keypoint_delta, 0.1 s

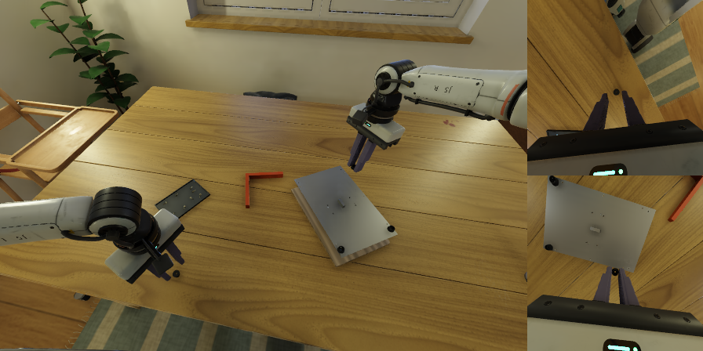R 272 468 442, 0 100 -1, -47 1 88, 16. L -221 539 171, -1 100 1, -54 0 -84, 33. Base. Camera 1350, 0 76 65, 100 0 0

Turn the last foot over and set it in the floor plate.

R485508529499501507503500499 L500513499502499497502499498
